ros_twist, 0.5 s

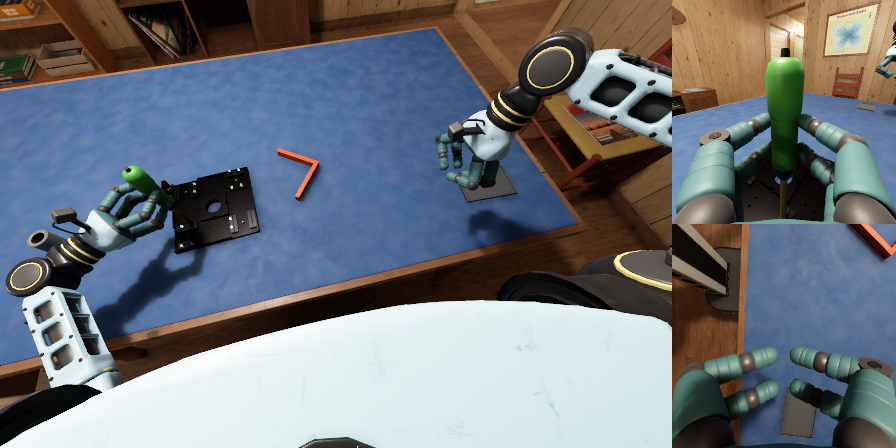R 365 -304 951, -2 26 -97, 99 11 0, 9, tips 19 -13 109, 19 13 109, -19 13 109, -19 -13 109. L 473 283 922, 63 -78 1, -78 -63 -1, 22, tips 19 20 130, 19 -19 130, -19 -19 131, -19 20 131. Base. Camera 111 -16 1370, 43 -10 -90, -22 -97 0

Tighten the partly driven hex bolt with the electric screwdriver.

right_twist: {linear: {x: 0.001, y: 0.000, z: 0.000}, angular: {x: 0.00, y: 0.00, z: 0.00}}
right_gripper: {position: 0.009}
right_thumb: {thumb_x: 0.000, thumb_y: 0.000, thumb_z: 0.000}
right_index: {index_x: 0.000, index_y: 0.000, index_z: 0.000}
right_middle: {middle_x: 0.000, middle_y: 0.000, middle_z: 0.000}
right_ring: {ring_x: 0.000, ring_y: 0.000, ring_z: 0.000}
left_twist: {linear: {x: 0.001, y: 0.000, z: 0.032}, angular: {x: 0.00, y: 0.00, z: 0.00}}
left_gripper: {position: 0.007}
left_thumb: {thumb_x: 0.000, thumb_y: 0.000, thumb_z: 0.000}
left_index: {index_x: 0.000, index_y: 0.000, index_z: 0.000}
left_middle: {middle_x: 0.000, middle_y: 0.000, middle_z: 0.000}
left_ring: {ring_x: 0.000, ring_y: 0.000, ring_z: 0.000}
cmd_vel: {linear: {x: 0.000, y: 0.000}, angular: {z: 0.000}}
